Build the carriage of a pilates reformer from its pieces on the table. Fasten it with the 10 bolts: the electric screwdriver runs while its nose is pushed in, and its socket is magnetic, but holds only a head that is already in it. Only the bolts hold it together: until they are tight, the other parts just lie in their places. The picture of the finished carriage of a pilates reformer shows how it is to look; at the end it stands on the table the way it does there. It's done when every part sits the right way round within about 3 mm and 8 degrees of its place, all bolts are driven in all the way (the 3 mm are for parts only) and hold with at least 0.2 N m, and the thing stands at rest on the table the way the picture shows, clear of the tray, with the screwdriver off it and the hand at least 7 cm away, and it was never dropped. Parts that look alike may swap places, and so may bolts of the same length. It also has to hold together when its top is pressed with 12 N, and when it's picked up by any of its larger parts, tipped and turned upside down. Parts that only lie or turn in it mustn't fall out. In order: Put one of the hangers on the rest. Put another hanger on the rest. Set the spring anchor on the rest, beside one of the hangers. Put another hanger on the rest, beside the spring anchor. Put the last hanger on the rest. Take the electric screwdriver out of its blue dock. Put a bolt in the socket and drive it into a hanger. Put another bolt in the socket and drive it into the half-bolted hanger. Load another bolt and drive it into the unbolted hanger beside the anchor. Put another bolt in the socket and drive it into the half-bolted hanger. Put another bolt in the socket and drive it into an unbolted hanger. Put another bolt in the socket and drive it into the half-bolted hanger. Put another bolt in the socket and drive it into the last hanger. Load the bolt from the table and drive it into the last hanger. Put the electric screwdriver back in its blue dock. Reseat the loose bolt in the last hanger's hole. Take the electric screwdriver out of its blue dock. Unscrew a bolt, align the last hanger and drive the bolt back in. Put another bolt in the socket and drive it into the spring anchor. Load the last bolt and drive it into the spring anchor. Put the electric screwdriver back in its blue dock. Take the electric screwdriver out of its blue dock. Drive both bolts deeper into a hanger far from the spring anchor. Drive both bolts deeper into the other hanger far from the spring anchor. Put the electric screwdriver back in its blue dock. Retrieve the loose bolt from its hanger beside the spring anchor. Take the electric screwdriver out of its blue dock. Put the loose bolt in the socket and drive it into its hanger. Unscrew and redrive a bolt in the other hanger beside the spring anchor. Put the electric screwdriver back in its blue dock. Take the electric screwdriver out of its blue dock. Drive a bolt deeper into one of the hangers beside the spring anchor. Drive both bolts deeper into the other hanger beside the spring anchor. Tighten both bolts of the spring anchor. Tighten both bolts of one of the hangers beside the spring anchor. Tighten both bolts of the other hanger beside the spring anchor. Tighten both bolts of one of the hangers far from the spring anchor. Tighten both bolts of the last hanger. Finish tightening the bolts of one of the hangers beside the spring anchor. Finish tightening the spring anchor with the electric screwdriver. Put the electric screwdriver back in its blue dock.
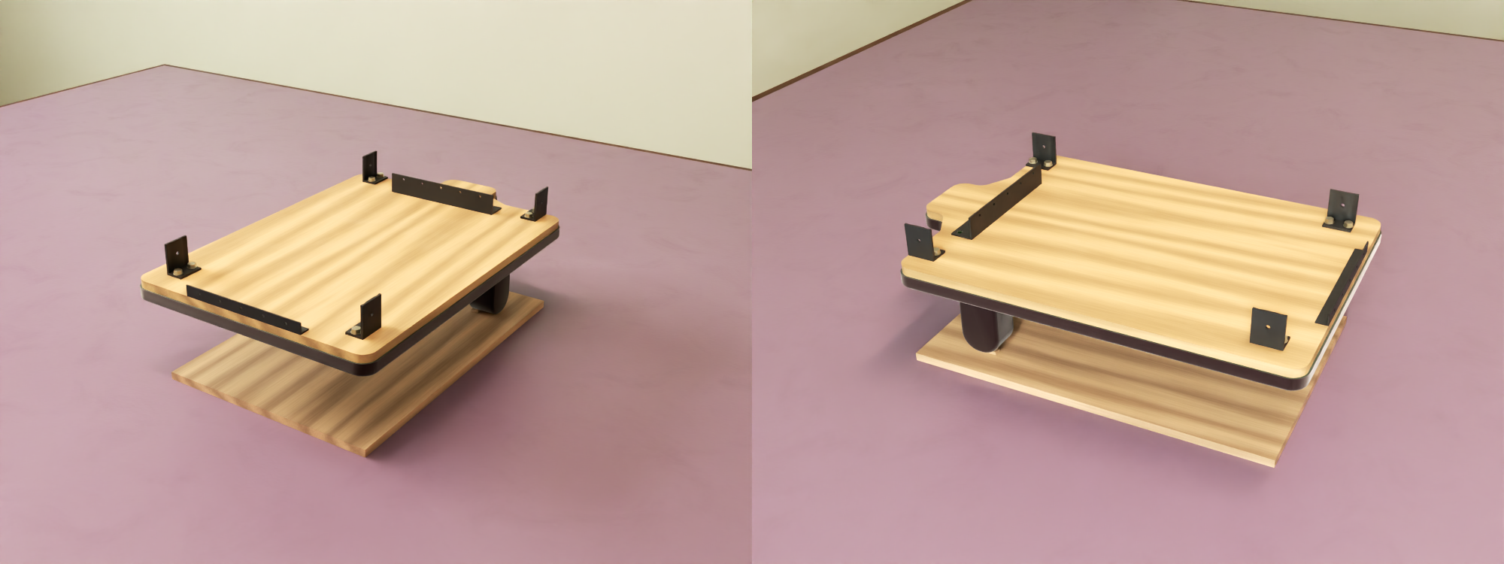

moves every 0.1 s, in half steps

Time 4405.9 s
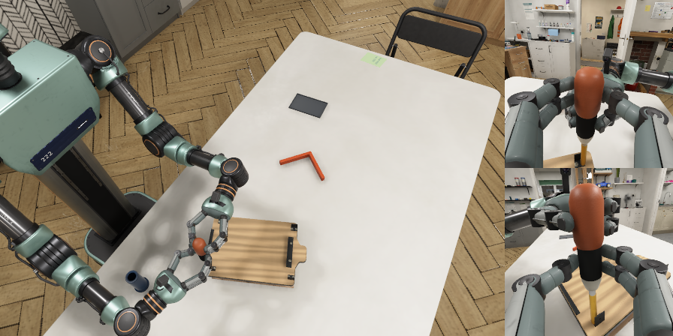C556 R455722329566500575575499434023t500482645i512521646m488521646e350721329 L457710331465505407406500535027t500522645i512478646m488477646e412719429

L498496501
hold
hold
hold
